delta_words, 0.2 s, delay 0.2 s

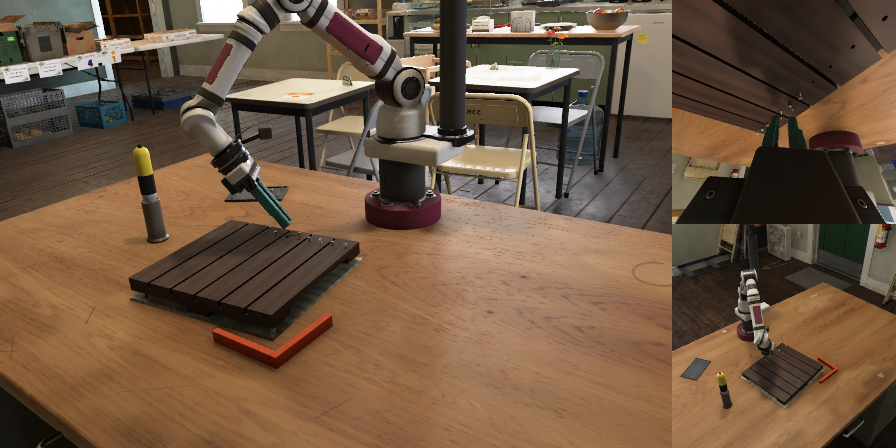R -128 422 1051, 55 83 0, 1 0 100, 12. Camera 506, -3 38 92, 100 7 0

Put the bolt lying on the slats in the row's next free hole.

R down 7 away 4 tipaway 1 ccw 16 tipright 8
